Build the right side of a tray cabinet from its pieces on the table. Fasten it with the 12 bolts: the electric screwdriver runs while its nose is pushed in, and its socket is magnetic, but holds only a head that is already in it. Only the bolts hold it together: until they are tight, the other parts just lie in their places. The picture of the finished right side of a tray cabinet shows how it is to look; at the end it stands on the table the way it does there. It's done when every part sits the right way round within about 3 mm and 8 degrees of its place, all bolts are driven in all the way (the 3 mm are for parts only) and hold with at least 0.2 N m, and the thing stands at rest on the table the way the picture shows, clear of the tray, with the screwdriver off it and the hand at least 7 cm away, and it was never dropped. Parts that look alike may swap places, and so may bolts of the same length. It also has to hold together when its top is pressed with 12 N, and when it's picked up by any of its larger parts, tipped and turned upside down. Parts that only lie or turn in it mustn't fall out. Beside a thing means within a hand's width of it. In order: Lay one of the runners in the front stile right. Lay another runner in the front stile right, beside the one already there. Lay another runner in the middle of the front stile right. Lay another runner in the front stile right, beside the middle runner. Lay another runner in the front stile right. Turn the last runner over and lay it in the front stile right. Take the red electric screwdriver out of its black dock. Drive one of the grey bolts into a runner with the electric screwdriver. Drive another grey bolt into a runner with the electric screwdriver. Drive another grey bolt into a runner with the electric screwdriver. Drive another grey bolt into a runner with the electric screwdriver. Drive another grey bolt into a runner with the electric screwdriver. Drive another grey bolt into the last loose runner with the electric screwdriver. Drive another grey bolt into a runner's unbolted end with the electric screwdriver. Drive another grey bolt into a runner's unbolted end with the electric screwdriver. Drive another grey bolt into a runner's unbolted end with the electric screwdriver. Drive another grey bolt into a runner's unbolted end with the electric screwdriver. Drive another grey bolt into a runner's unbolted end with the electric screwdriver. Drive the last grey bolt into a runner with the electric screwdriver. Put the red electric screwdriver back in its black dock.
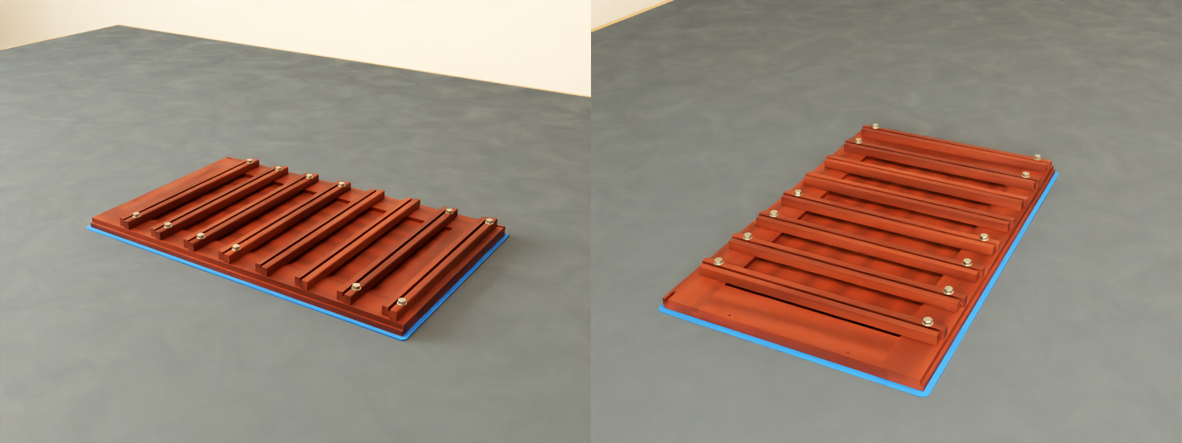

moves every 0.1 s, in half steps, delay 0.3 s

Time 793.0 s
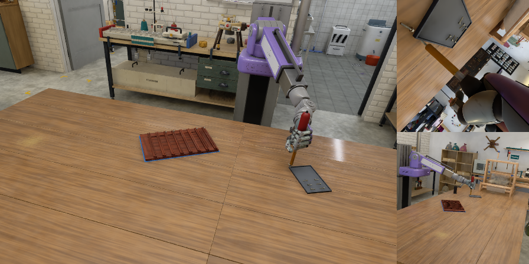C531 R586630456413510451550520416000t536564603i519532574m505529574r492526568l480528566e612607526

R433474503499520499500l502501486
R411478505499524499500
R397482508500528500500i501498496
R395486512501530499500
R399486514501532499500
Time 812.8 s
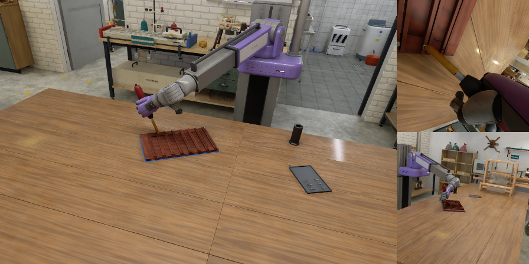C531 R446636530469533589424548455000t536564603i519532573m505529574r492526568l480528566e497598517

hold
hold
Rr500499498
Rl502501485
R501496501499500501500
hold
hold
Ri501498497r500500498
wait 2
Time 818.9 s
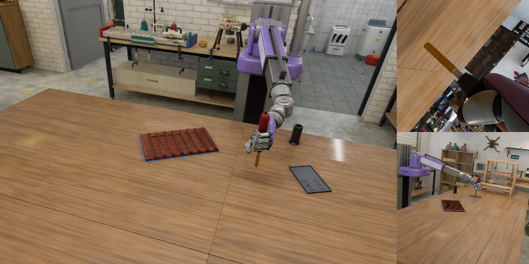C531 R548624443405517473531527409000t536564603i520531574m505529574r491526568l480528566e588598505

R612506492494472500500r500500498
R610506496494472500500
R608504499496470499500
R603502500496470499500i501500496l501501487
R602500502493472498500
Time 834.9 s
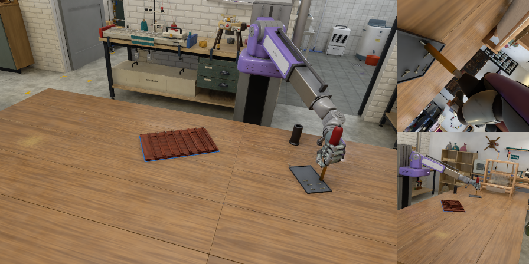C531 R610634441414511451550519416000t536564603i519531574m505529574r492526568l480528566e632611512

R498500535
R497500537
R495498538r500500499l503502487
R494496534i501500496
R494496528
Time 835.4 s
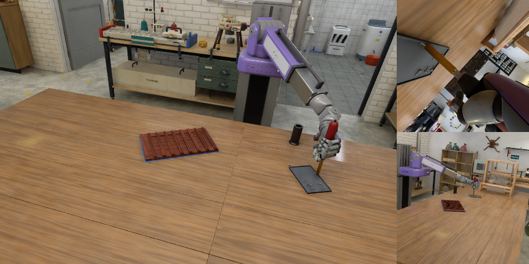C531 R610634449414510451550518416000t536564603i519531574m505529574r492526568l480528566e632611518

R494498523
R494498520l502501487
R495498518
R497498514
R497498508l502501487
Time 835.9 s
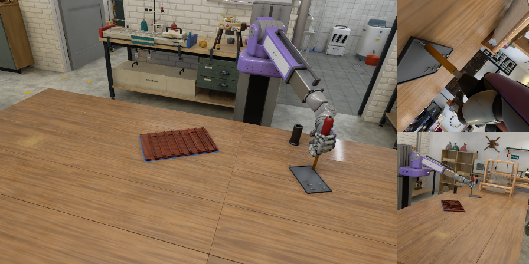C531 R609634457414510451550518416000t536564603i519532573m505529574r492526568l480528566e630610526

R499494504i500499497r499501498
R500490503
R503486500
R510486499
R511488497r500500499
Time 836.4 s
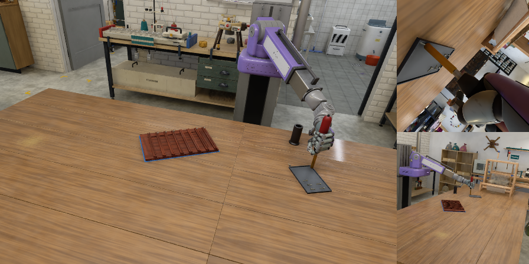C531 R608633458414510451550519416000t536564603i519532573m505529574r491526568l480528566e630610528

hold
hold
Ri501498497
hold
Rr500499499
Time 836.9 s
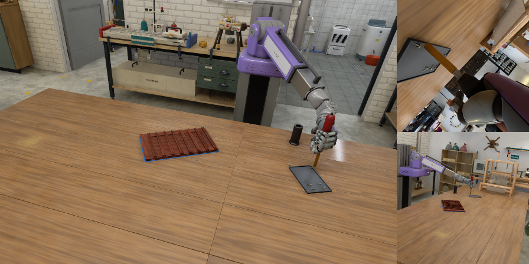C531 R610631458414510451550519416000t536564603i519531574m505529574r491526568l480528566e632608527

hold
Ri501499496l501501487
hold
hold
hold
Rl502501487
hold
hold
Rr501500498
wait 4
Rr499500498
hold
R494498503501506499500i501500496
R489500503501516499500l502502487
R486500500501524499500
R486502500500528500500
R489506500500522500500
R494510503r500500499
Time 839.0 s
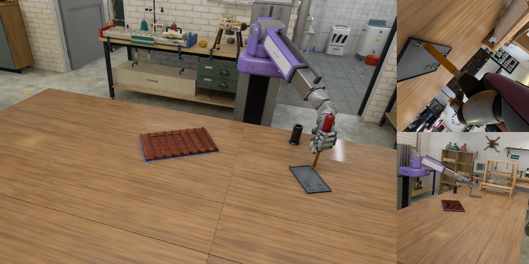C531 R609632458410510457545519412000t536564603i519532573m505529574r492526568l480528566e634609525

R497506506500504497500
R498500510
R498496510i501499497
R498494510l502501486
R498490507
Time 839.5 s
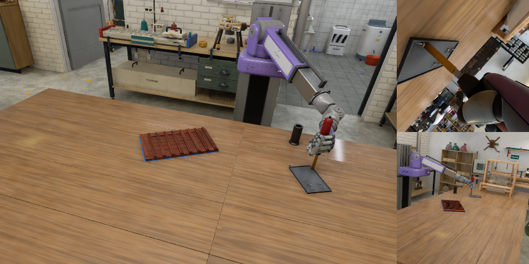C531 R607634458406510468533519408000t536564603i519532573m505529574r492526568l480528566e636610522

R500486508
R501486510
R501488513l501501486
R500492514
R500494514i501498496
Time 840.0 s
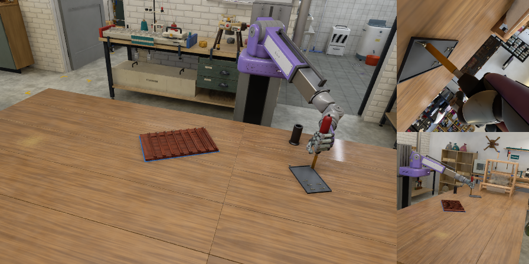C531 R607632460406510468533518407000t536564603i519532574m505529574r492526568l480528566e636609524

R500496511
R500498508
R500496506
R500494503
R497492503l502501486
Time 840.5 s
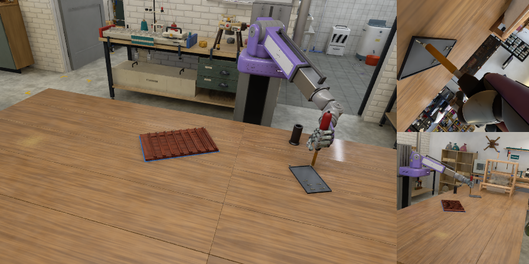C531 R607631462406511468533518407000t536564603i519531574m505529574r492526568l480528566e636608526

R494490503
R493492504
hold
hold
Ri501499496l502501486
